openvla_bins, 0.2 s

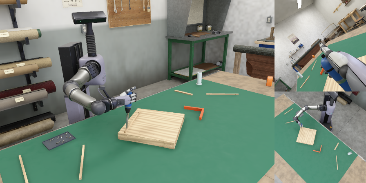R -40 3 1131, 29 -41 86, 96 10 -27, 0, tips 56 80 67, 18 50 80, 4 45 78, -11 46 77. Base. Camera 654, -4 -93 -37

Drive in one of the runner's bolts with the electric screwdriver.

127 128 127 128 129 126 0 128 128 128 128 128 128 128 128 128 128 128 128 128 128 128
